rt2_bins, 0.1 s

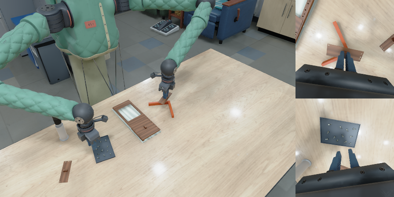R 727 -398 845, 0 0 -100, 99 10 0, 24. L 668 115 834, -9 1 -100, -36 93 4, 7. Base. Camera 1422 -591 1693, -61 46 -65, 62 78 -2

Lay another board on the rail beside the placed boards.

0 127 111 127 128 128 105 200 125 109 128 127 129 117 255 128 128 128
